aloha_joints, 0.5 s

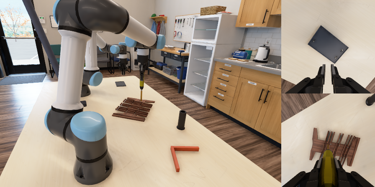R joints 36 15 90 106 90 64, 455 37 227, 0 0 -100, -46 -89 0, 29. L joints -40 4 122 126 90 -10, 486 602 116, 0 0 -100, -50 87 0, 14. Camera 39 -926 521, 36 85 -37, 92 -38 3
[-0.699, 0.064, 2.136, 2.195, 1.564, -0.174, 0.16, 0.633, 0.266, 1.578, 1.843, 1.568, 1.112, 0.33]

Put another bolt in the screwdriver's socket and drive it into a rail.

[-0.699, 0.064, 2.137, 2.195, 1.564, -0.174, 0.16, 0.632, 0.275, 1.598, 1.871, 1.568, 1.111, 0.22]
